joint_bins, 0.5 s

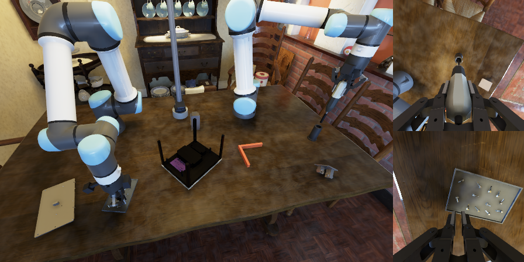R joints -1 17 117 134 90 -91, 569 -298 816, 0 0 -100, -100 1 0, 10. L joints -60 -13 107 94 90 -132, 378 695 1067, 0 -1 -100, 95 30 0, 32. Camera 957 -89 1446, -74 15 -66, 20 98 0

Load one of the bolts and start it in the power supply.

120 133 131 135 123 91 30 128 128 128 128 128 128 67
